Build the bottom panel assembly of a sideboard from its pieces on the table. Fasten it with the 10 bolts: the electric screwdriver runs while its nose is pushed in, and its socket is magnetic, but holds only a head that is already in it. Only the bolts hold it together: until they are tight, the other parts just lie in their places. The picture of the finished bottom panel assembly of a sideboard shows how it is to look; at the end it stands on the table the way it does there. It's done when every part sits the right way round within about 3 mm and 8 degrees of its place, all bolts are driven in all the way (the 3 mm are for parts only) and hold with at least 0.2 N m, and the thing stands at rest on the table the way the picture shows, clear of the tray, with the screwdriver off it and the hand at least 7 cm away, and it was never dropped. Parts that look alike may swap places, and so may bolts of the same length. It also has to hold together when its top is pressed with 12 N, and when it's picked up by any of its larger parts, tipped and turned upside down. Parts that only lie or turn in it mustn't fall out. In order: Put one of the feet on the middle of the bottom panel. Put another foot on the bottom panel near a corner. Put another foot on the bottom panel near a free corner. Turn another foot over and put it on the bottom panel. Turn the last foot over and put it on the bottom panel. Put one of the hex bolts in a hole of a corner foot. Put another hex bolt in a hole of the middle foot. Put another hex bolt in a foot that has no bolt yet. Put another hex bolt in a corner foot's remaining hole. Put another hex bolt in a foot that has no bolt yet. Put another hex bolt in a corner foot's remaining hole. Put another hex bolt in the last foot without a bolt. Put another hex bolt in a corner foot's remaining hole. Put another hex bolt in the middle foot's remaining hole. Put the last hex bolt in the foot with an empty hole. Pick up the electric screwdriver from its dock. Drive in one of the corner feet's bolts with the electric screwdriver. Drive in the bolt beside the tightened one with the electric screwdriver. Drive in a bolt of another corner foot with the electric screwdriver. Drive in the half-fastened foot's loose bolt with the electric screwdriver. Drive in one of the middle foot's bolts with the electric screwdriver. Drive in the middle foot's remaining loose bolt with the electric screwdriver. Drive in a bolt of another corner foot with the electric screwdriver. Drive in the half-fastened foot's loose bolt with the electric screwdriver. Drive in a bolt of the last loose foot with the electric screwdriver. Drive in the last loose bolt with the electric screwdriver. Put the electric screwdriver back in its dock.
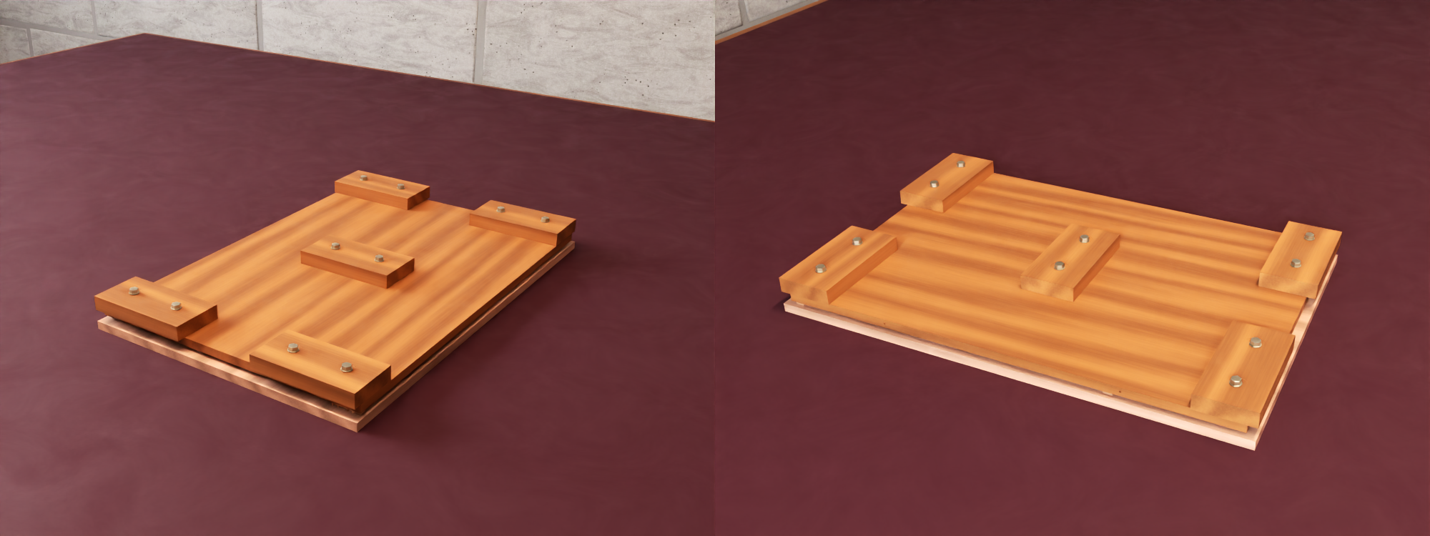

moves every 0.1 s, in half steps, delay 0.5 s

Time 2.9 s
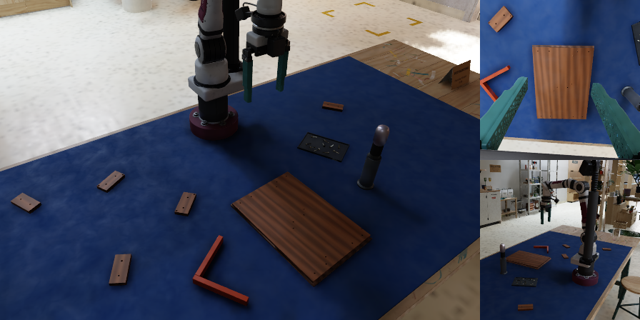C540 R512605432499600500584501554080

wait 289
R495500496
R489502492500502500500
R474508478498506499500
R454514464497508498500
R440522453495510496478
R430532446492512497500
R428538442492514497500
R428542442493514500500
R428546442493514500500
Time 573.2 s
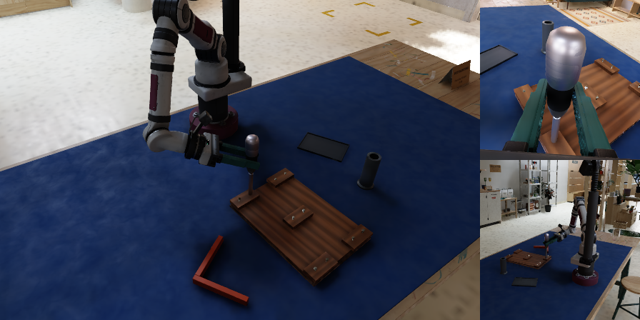C540 R510649423594533505505501400029

R503506462533502502500
R503510462533502502500
R503510462533502502500
R501504468526504502500
R501492478517504500500
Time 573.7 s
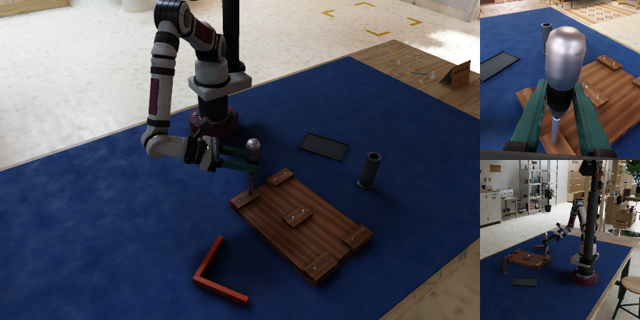C540 R510648419594533511506515401029

R501476488
R496466499497500498500
R488458509484500498500
R482452514474500498500
R479456519468500499500
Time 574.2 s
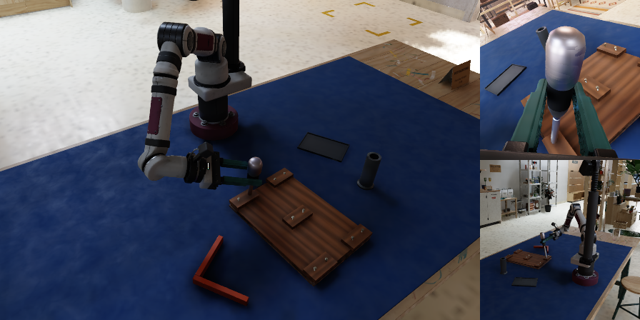C540 R510649410593531519505542409029

R476468522465498497500
R476484522465498497500
R477498521468498496500
R481506516474498498500
R487508511481498499500
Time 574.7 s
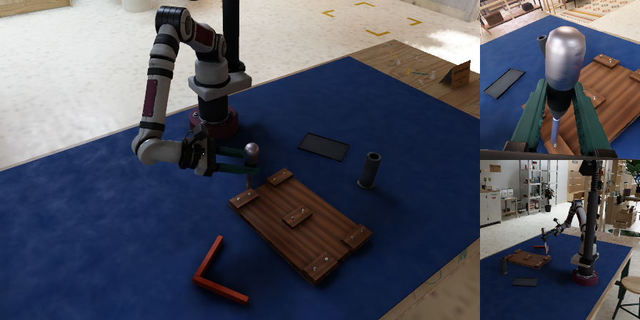C540 R508640411594532514504531405029

R494506505490498500500
hold
R499500502
hold
hold
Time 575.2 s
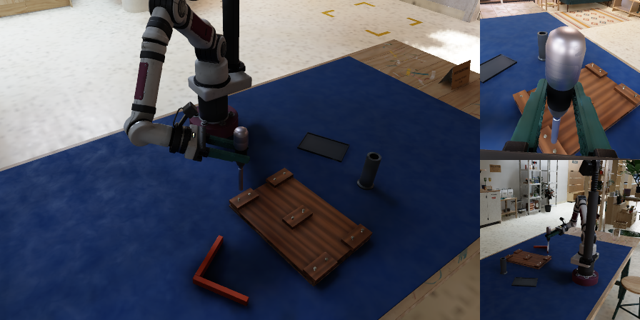C540 R502638416594533506505504400029

hold
hold
hold
hold
hold
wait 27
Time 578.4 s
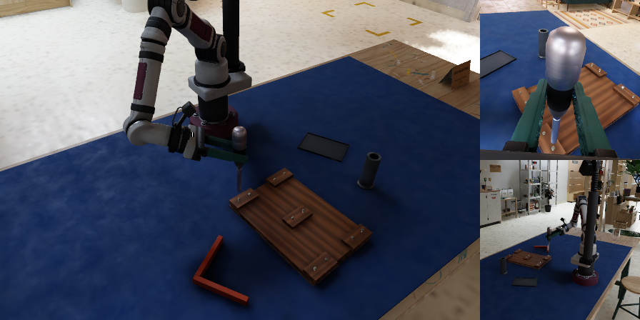C540 R502638417594533506506501400029

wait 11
R500508500
R497520500
R497526500
R498528499
R500524500
R500514500
R500508500
R500506500
R500506500
R500506500
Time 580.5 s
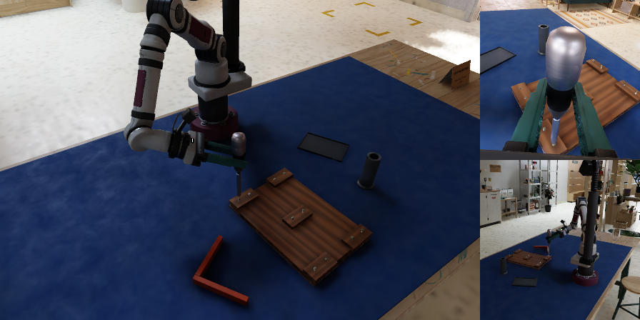C540 R501643417594533506506501400029

R500508500500500500500
R500510500
hold
R502506501
hold
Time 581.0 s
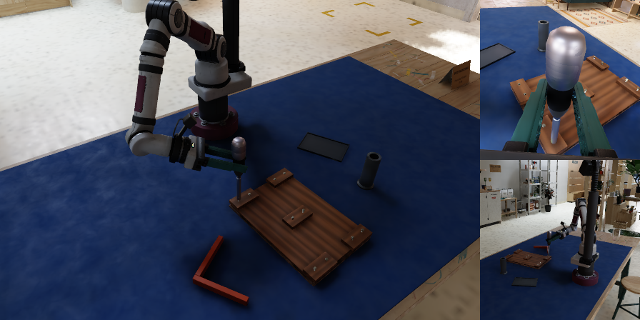C540 R501646417594533506506501400029

hold
hold
hold
R500506500
hold
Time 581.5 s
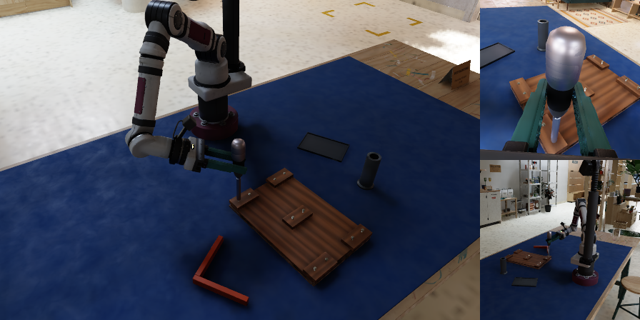C540 R501647417594533505505501400029

hold
R502506501
hold
hold
hold
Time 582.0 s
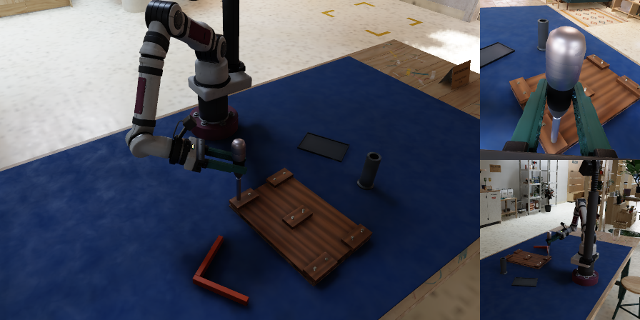C540 R501647417594533505505501400029

hold
hold
hold
hold
R500506500
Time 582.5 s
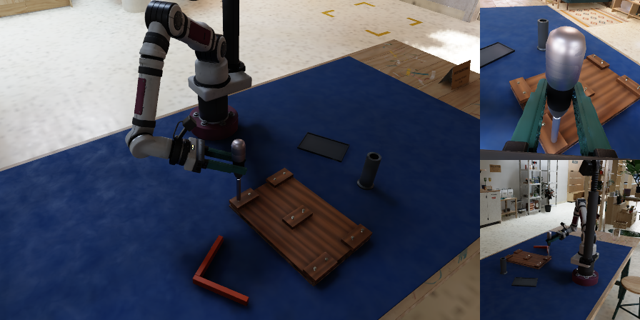C540 R501647417594533505505501400029

hold
hold
R502506501
hold
hold
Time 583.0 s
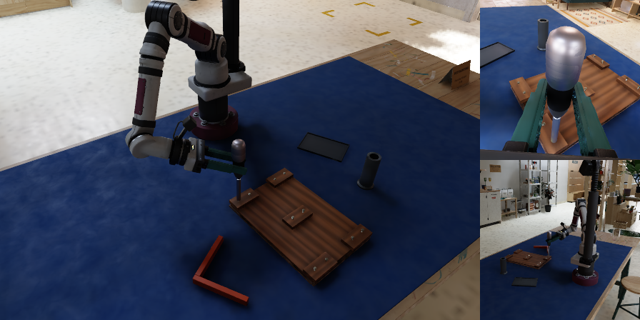C540 R501647417594533505505501400029

hold
hold
hold
hold
hold
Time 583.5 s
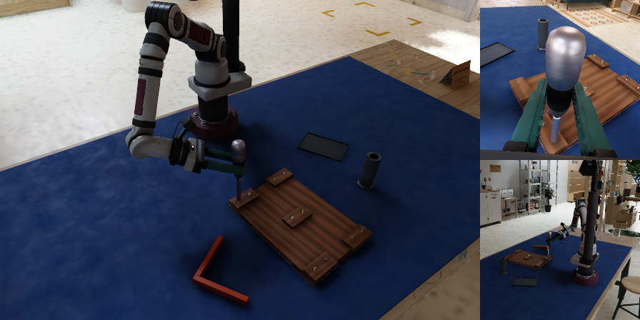C540 R501648417594533506505501400029

R502506501
hold
R500506500
hold
hold
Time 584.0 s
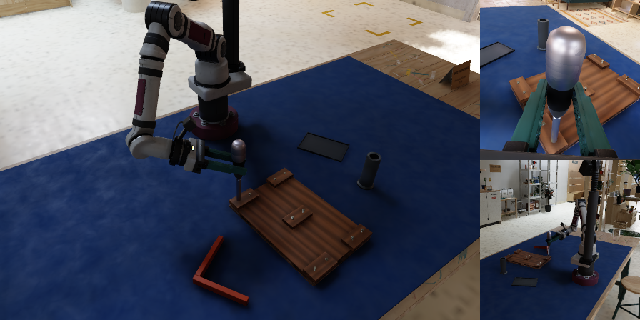C540 R501648417594533506505501400029

R502506501
hold
R502506501
hold
hold
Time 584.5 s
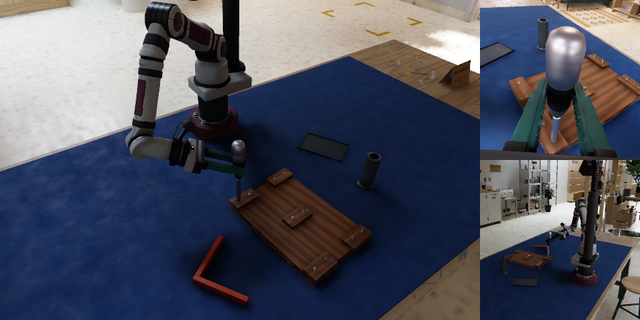C540 R501648417594533506505502400029

hold
R502506501
hold
hold
hold
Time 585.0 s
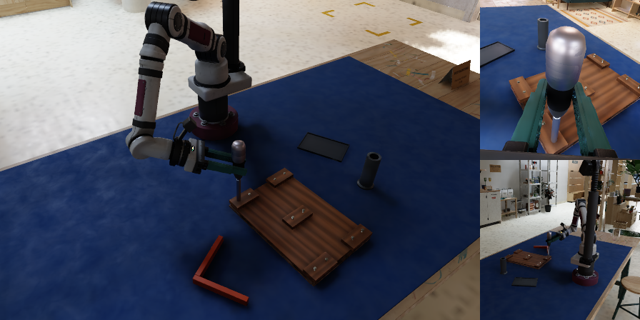C540 R501648417594533506505501400029

R502506501
hold
hold
hold
R500506500
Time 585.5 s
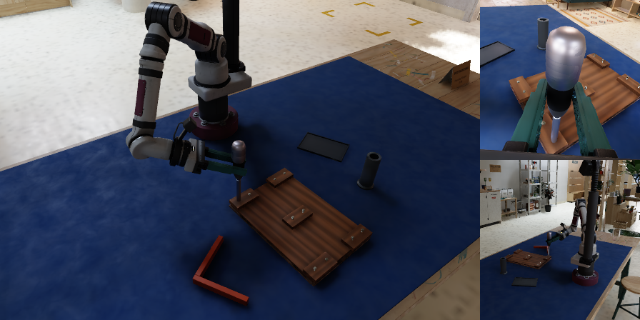C540 R501648417594533506505501400029

hold
hold
hold
R502506501
hold
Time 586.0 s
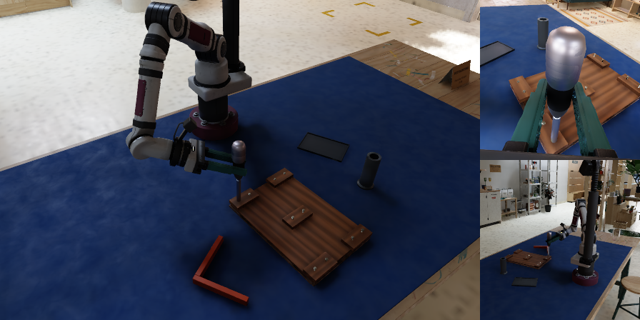C540 R501648417594533505505501400029

hold
hold
R502506501
hold
R500508500
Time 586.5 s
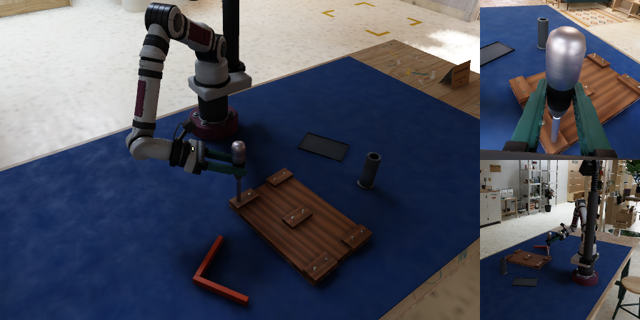C540 R501648417594533506505502400029

hold
hold
hold
hold
hold
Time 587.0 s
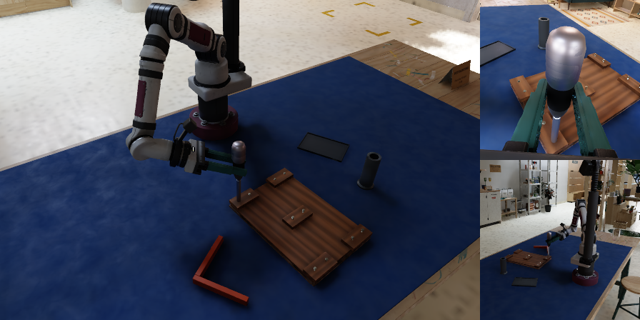C540 R501649417594533506506501400029

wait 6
R501506506494500501500
R500504510490500500500
R499502519483500500500
R499498529476500499500
R498500536468500499500
R499504539466498500500
R497508538467496501500
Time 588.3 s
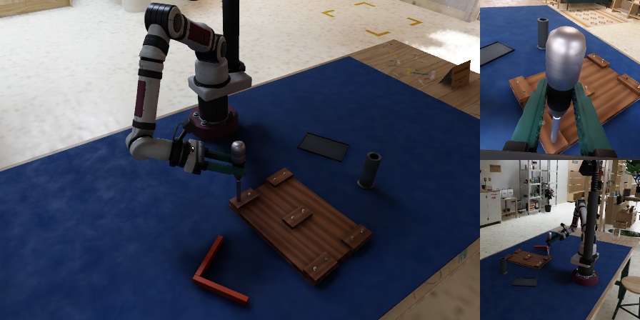C540 R501649417594532505505500400029

R498510536468496499500
R498504530476498499500
R499492522484498501500
R501478508494498501500
R504466498504498498500
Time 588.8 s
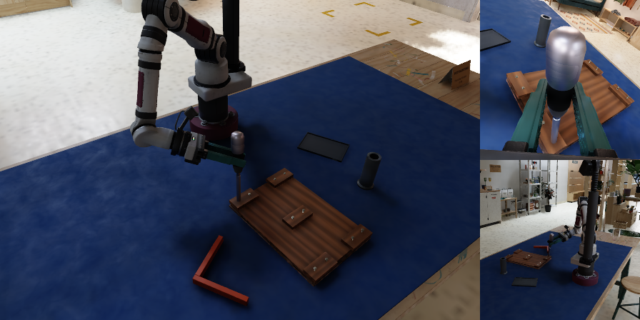C540 R501648424595531496503476403029

R510458490516498499500
R516456485527500500500
R520466480533500499500
R522476477534500500500
R524488478534500500500
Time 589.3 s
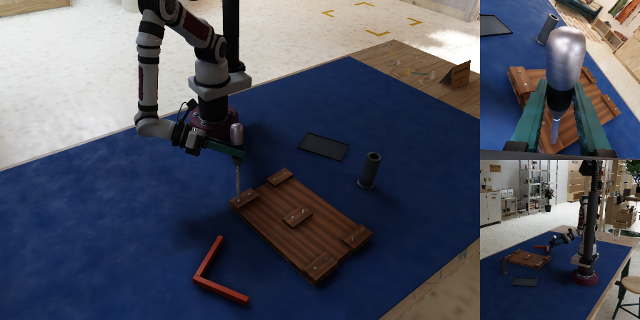C540 R501647430595530491504458409029

R524500481533502502500
R518508486526502502500
R512510491516502502500
R505506496507502500500
R501502498
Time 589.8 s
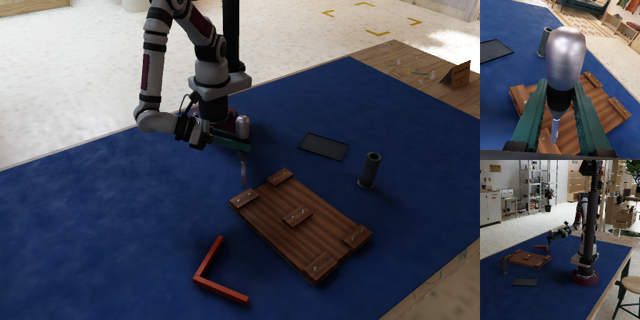C540 R505639426595532499506481402029

hold
hold
hold
hold
hold
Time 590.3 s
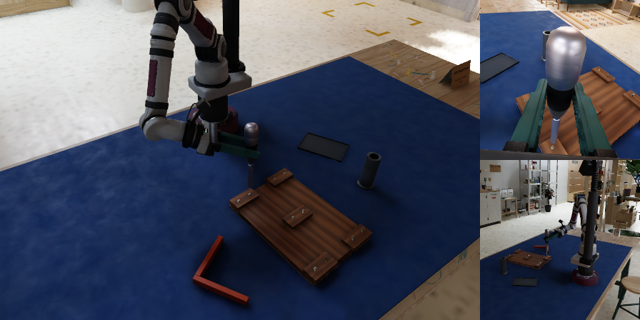C540 R509640423594533505505500400029

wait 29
R500500500
R500510500
R500522500
R500528500
R500528500
R500520500
R500510500
R500504500
R500502500
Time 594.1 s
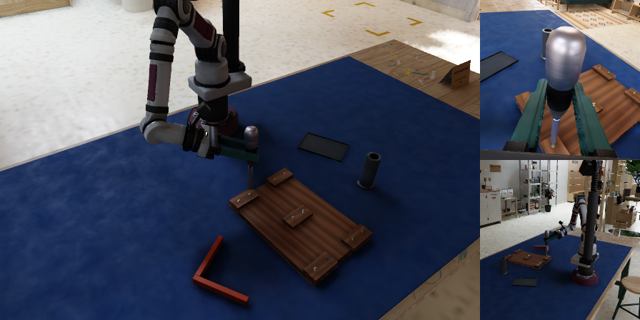C540 R509643423594533505505501400029

R500502500
R500504500
R500504500
R500506500
R500504500
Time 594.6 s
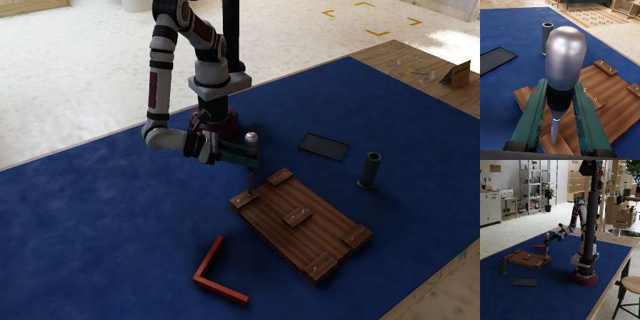C540 R509647423594533505505501400029

R500506500
R500508500
hold
hold
hold
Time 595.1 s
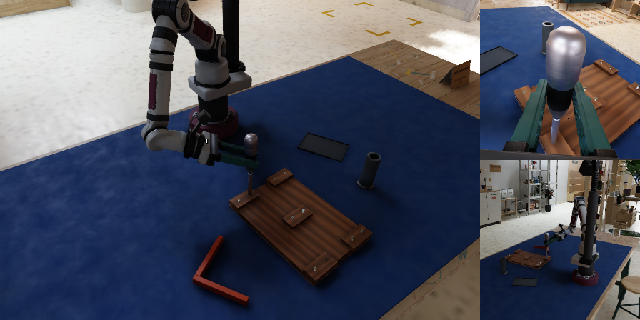C540 R509648423594533505505501400029

hold
hold
hold
hold
hold
